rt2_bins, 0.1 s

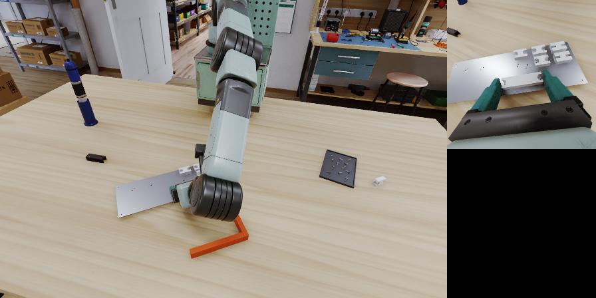R 499 -7 789, -62 -46 -64, -60 80 1, 84. Camera 897 161 1247, -77 -16 -61, -23 97 3

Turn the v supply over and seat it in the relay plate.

0 128 128 128 128 128 128 0
